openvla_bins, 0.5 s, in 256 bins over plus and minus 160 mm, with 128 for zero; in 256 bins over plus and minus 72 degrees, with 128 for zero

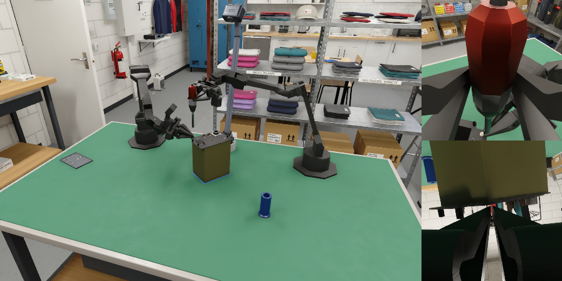R -86 -23 1252, 94 35 -1, 20 -51 84, 2. L -78 -178 1182, -70 58 -42, -68 -34 65, 33. Camera 1507, 0 -89 -45

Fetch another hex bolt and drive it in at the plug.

129 131 129 128 129 127 0 129 141 132 128 128 127 88
